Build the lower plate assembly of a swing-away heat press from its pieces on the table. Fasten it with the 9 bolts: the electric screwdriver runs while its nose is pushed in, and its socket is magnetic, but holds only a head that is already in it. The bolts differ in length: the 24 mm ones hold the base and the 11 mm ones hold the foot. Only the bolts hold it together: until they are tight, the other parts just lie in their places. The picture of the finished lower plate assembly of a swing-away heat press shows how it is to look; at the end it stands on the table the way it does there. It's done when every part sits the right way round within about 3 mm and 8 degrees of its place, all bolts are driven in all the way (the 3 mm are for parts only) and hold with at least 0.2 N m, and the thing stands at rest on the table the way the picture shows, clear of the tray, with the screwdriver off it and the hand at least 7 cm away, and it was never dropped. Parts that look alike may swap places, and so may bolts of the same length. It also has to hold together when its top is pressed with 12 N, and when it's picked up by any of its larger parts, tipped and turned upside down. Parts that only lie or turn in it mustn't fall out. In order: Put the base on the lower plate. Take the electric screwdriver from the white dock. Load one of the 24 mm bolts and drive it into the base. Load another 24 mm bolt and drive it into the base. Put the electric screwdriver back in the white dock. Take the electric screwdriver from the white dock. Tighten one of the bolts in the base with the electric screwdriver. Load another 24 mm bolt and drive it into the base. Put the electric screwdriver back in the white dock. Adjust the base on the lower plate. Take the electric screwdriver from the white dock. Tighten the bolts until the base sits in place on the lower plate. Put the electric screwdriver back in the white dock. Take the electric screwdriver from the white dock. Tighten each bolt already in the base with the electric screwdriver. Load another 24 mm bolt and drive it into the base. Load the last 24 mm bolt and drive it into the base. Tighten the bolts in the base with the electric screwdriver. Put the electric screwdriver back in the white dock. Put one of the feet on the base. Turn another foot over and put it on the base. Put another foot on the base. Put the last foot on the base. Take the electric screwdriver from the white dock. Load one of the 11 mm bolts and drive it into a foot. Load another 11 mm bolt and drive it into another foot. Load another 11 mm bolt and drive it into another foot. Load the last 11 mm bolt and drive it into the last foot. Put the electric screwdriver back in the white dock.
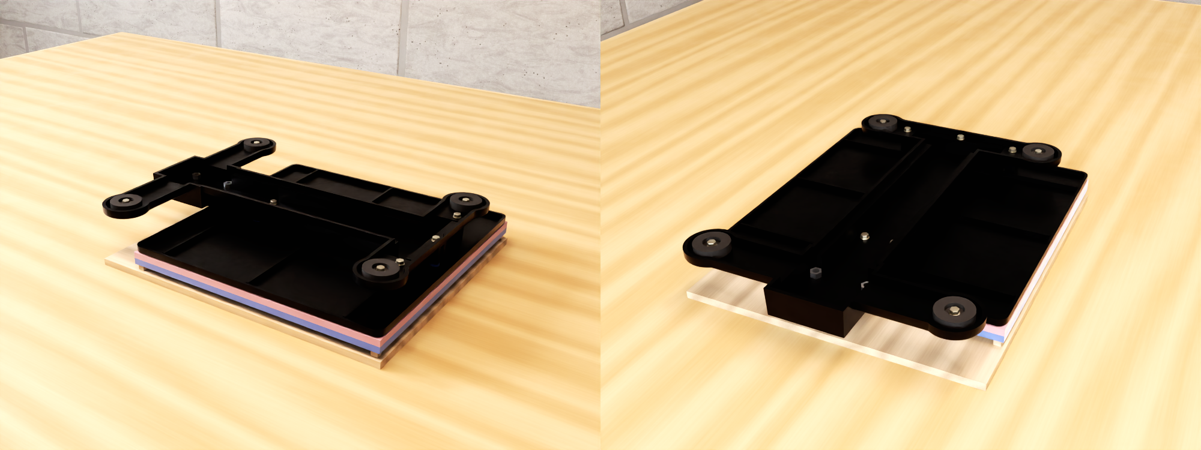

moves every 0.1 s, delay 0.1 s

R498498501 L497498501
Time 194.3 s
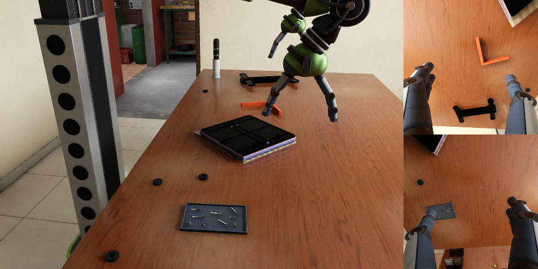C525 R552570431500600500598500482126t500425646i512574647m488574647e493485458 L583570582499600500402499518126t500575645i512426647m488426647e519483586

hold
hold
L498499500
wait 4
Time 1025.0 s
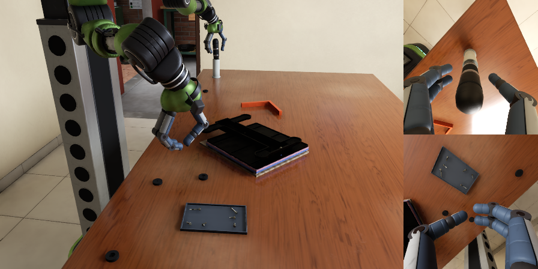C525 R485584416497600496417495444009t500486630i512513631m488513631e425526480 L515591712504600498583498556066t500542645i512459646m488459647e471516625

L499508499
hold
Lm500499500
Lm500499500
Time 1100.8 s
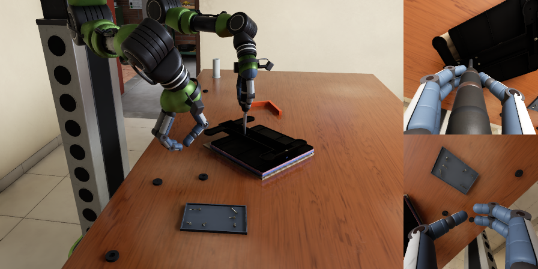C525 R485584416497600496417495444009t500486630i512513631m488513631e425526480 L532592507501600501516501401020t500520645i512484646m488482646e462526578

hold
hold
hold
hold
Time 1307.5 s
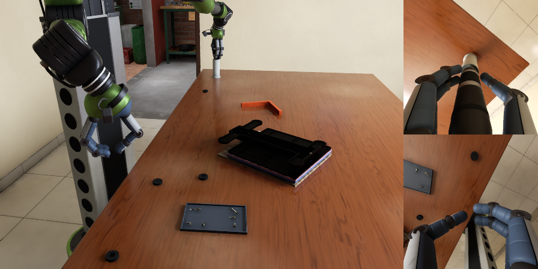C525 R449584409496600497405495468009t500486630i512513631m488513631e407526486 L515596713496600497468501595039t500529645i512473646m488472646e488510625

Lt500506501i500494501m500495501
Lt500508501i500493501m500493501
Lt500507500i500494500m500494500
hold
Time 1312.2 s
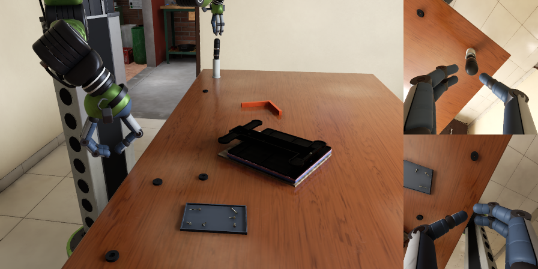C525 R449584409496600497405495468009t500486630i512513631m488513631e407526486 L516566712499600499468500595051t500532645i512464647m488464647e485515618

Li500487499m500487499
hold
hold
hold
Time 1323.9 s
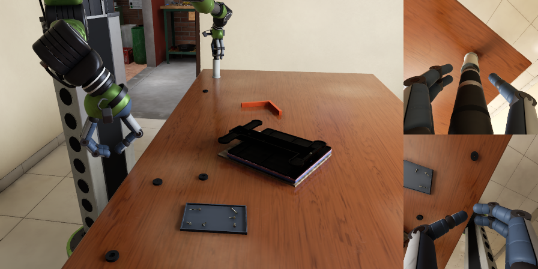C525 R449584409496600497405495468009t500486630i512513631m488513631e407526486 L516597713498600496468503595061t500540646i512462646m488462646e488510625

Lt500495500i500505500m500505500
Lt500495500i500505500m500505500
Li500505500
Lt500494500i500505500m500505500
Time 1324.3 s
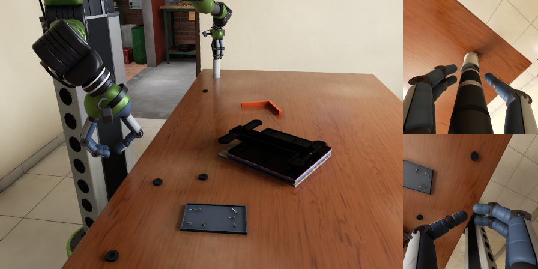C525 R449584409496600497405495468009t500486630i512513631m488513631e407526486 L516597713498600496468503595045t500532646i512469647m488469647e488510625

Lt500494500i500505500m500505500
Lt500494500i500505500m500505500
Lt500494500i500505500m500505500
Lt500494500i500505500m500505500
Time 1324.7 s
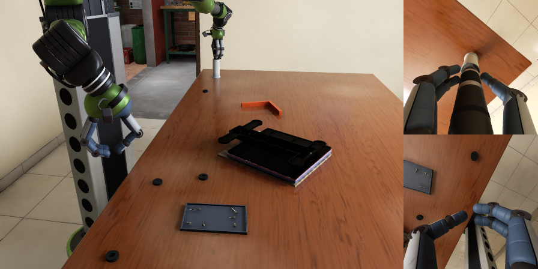C525 R449584409496600497405495468009t500486630i512513631m488513631e407526486 L516597713498600496468503595033t500525646i512475647m488475647e488510625

Lt500494500i500505500m500505500
Lt500499499i500505500m500505500
Lt500500499i500501500m500505500
Lt500497499m500501500
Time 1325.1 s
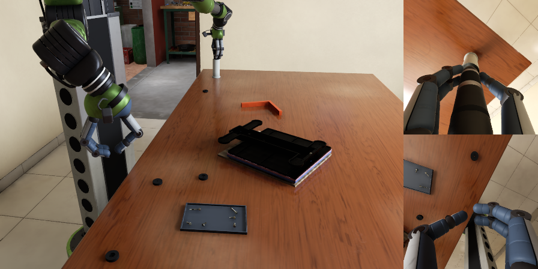C525 R449584409496600497405495468009t500486630i512513631m488513631e407526486 L516597713498600496468503595026t500523646i512479647m488480647e488510625

Lt500483494i500510496m500509496
Lt500471487i500520492m500518492
Lt500464481i500526489m500525489
Lt500466481
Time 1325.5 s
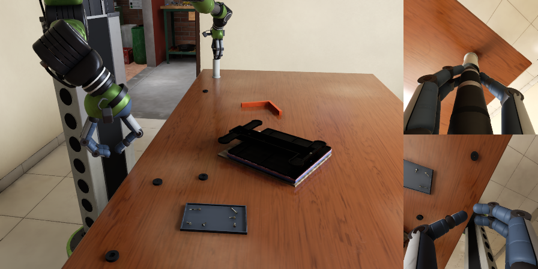C525 R449584409496600497405495468009t500486630i512513631m488513631e407526486 L516597713498600496468503595021t500520645i512481646m488482646e488510626

Lt500467482
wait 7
L499497499
L499494499
L499490499
L499484499
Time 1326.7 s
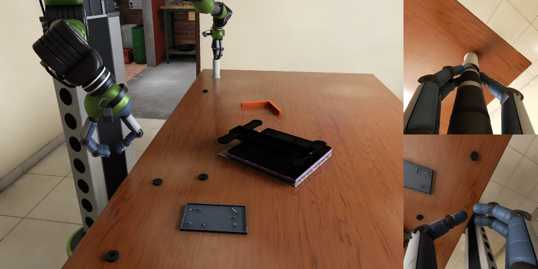C525 R449584409496600497405495468009t500486630i512513631m488513631e407526486 L516597713498600496468503595021t500519645i512481646m488483646e488510625

L499477499
L499471500
L499464500499500500500
L499459500
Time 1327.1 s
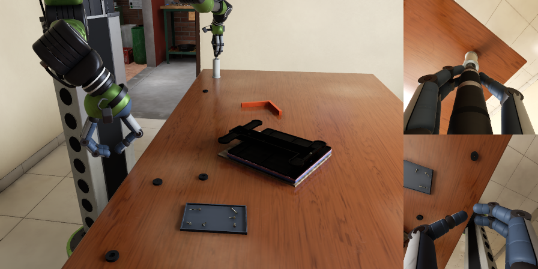C525 R449584409496600497405495468009t500486630i512513631m488513631e407526486 L516589713498600497468503595021t500519645i512481646m488483646e486512622

L499454500
L499451500
L500453500
L500457500
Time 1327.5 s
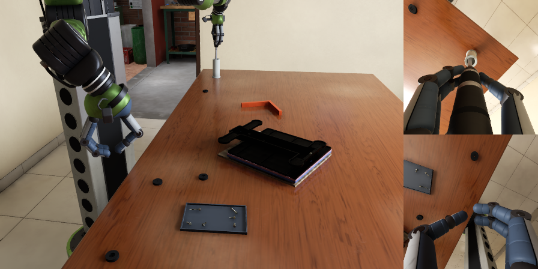C525 R449584409496600497405495468009t500486630i512513631m488513631e407526486 L516575713498600496467503594021t500519645i512481646m488483646e486513621

L500466500
L499475500
L499484500
hold
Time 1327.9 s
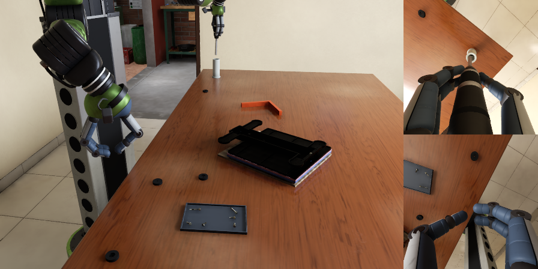C525 R449584409496600497405495468009t500486630i512513631m488513631e407526486 L516566713498600496468503595021t500519645i512481646m488483646e486513621

hold
hold
hold
hold
hold
hold
hold
hold
hold
hold
hold
hold
hold
hold
hold
hold
hold
hold
Lm500524489
hold
hold
hold
hold
hold
hold
hold
Li500525489
hold
hold
hold
hold
hold
hold
hold
hold
hold
hold
hold
hold
hold
hold
hold
hold
hold
hold
hold
hold
hold
hold
hold
hold
hold
hold
hold
hold
hold
hold
Lt500468483
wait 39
R501500502500498500500 L499496499
R504501505500496500500 L499494499
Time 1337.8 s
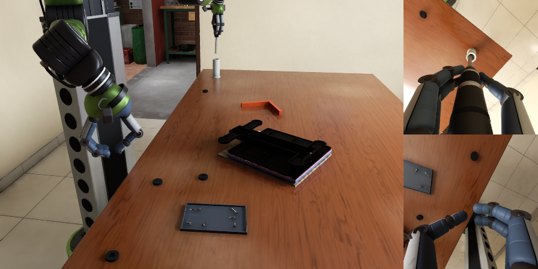C525 R449584409496600497405495468009t500486630i512513631m488513631e407526486 L516565713498600496467503595021t500519645i512481646m488483646e486513621

R509502513500492500500 L500489496501499498500
R515502520500487500500 L502486492502497495500
R522503530501481500500 L505483483503494490500
R528504538501475500500 L508482474503490484500
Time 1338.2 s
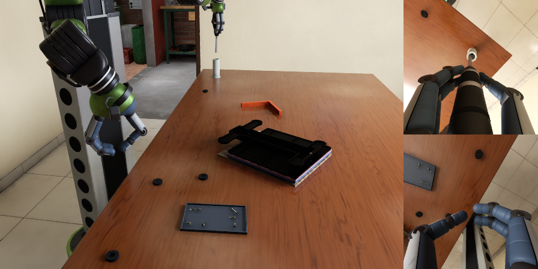C525 R452585413496600496409494459009t500486630i512513631m488513631e406526488 L517563712500600497466503594021t500519645i512481646m488483646e485514619

R533504545501470500500 L513484462503485478500
R536504549501467499500 L517487452503481473500
R538504551502465499500 L521491443501479470500
R538505551502464499500 L523493437499477468500
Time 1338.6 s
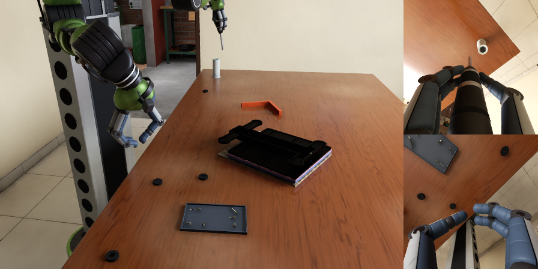C525 R463586427496600496426494433009t500486630i512513631m488513631e404526489 L522559701523597503453509588021t500519645i512481646m488483646e479521606

R539505552502463499500 L524494435495477468500
R539505552502463499500 L524495435492477469500
R539505552503464499500 L525495436489478470500
R537504550503465499500 L525496436487479472500
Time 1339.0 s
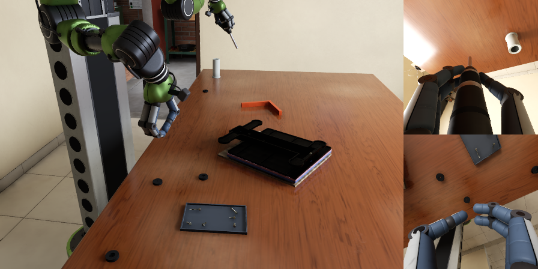C525 R475587443498600496457495410009t500486630i512513631m488513631e404526486 L530557681553585509439530573020t500519645i512481646m488483646e471526588

R533503545503469499500 L525496436485480474500
R529502538503474499500 L525496435483480476500
R522502529503480499500 L525496435480481478500
R515501520502486499500 L525495435479482479500
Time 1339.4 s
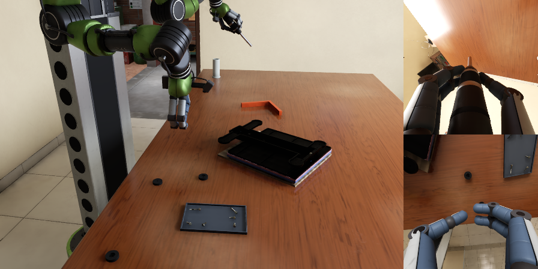C525 R485589457499600498488498401009t500486630i512513631m488513631e409526482 L539556662572569512437557553020t500519645i512481646m488483646e463526574

R508501512502491499500 L526495436477484481500
L526495435476485483500
R501499503501498500500 L526495435476486486500
R499499501 L525496435475487488500
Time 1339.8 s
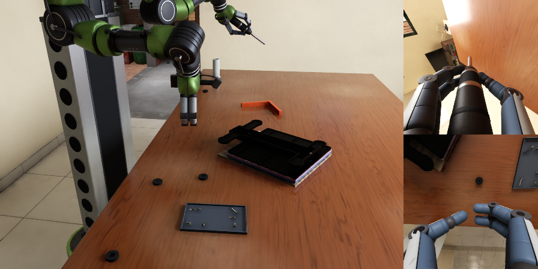C525 R489589461500600499498499400009t500486630i512513631m488513631e411526481 L548554642582556512443578526020t500520645i512481646m488483646e455525567

L523497435475488490500
L522498434475489492500
L519500433476489495500
L516502432476490497500
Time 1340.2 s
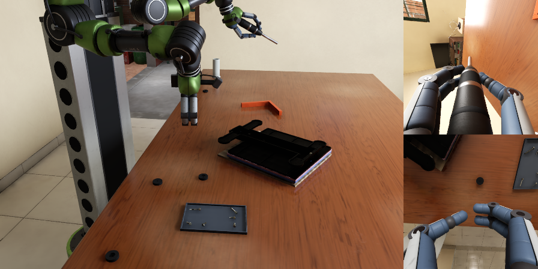C525 R489589461500600500499500400009t500486630i512513631m488513631e411526481 L556553622586549511451587497020t500520645i512481646m488483646e448524565

L514504432477490499500
L512504432478491501500
L511505431478491503500
L510505431479492504500
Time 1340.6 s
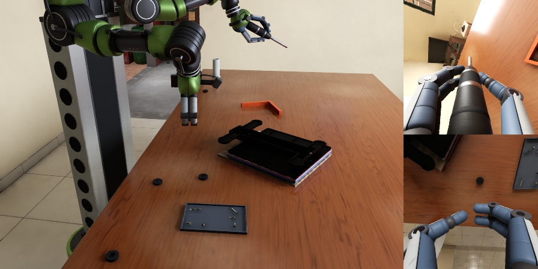C525 R488589461500600500499500400009t500486630i512513631m488513631e411526481 L561554601586551509454584471020t500520645i512481646m488483646e442523569

L510506431479492505500
L510506431479492507500
L511505431479491508500
L511505430480491510500
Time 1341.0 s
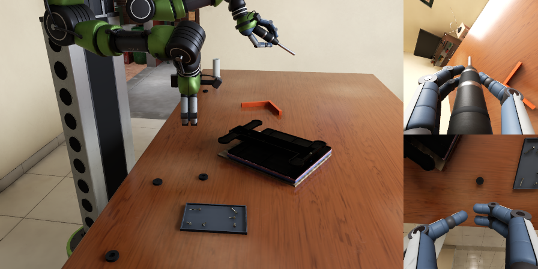C525 R488589461500600500499500400009t500486630i512513631m488513631e411526481 L565556580582557506453573449020t500519645i512481646m488483646e443524575

L511505430481491511500m500524488
L511505430481490512500
L511505430481489514500
L511504430482488516500
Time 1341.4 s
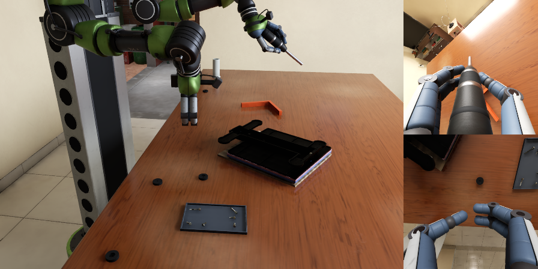C525 R489589461500600500499500400009t500486630i512513631m488513631e411526481 L568558559575566502453555431020t500519645i512481646m488483645e452526579

L512504430483487518500
L512503430484487519500
L513503429485486521500
L513503429486485523500
